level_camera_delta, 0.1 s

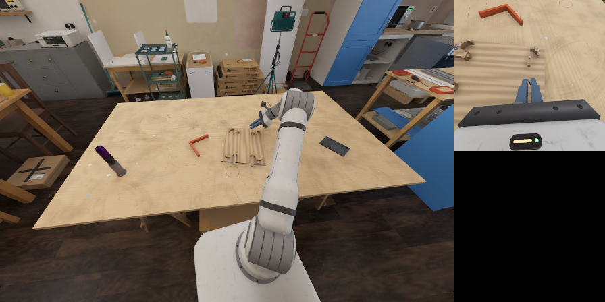R 159 602 753, -70 71 8, -2 -13 99, 6. Base. Head -14 48. Camera 675, 0 74 67, 100 0 0

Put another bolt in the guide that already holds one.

R461503505491503512494
